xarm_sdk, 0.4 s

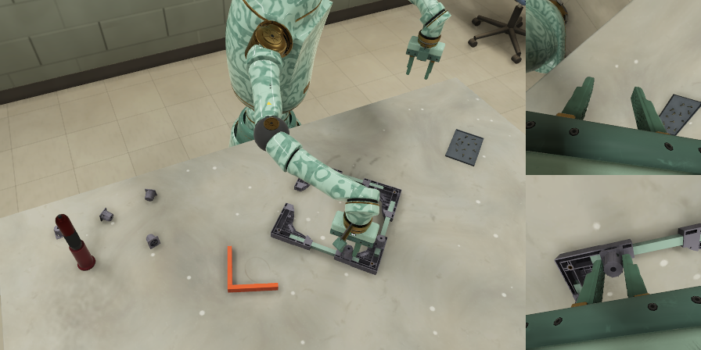R 522 -601 53, -1 0 -100, -100 -4 1, 26. L 519 121 152, 0 0 -100, 100 0 0, 52. Base. Camera 590 -1281 1086, -28 60 -75, 90 43 0
right.set_servo_cartesian([521.5, -601.2, 52.9, 179.6, 0.2, -87.8])
right.set_gripper_position(199)
left.set_servo_cartesian([519.0, 121.1, 151.7, 180.0, 0.1, 90.2])
left.set_gripper_position(402)
base.move(0.0, 0.0, 0.0)

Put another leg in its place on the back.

right.set_servo_cartesian([522.1, -599.4, 44.1, 180.2, -0.1, -87.8])
right.set_gripper_position(125)
left.set_servo_cartesian([518.9, 121.1, 151.8, 180.0, 0.1, 90.2])
base.move(0.0, -0.1, 0.0)
